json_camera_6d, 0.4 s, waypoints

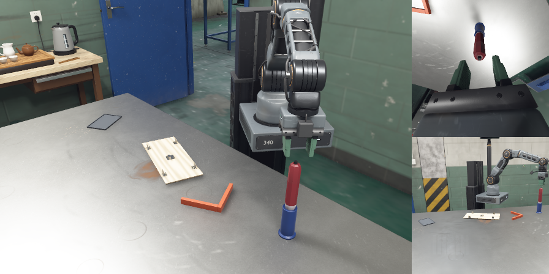R 226 30 887, 2 88 47, 100 0 -3, 46. Base. Camera 1477, -2 -88 -47
{"arm": {"position": [0.226, 0.030, 0.887], "rotation": [0.023, -0.472, 0.881, 1.000, -0.003, -0.028], "gripper": 0.046}, "base": [0.000, 0.000, 0.000]}

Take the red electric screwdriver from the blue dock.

{"arm": {"position": [0.226, 0.100, 0.925], "rotation": [0.009, -0.471, 0.882, 1.000, -0.009, -0.015], "gripper": 0.046}, "base": [0.000, 0.000, 0.000]}
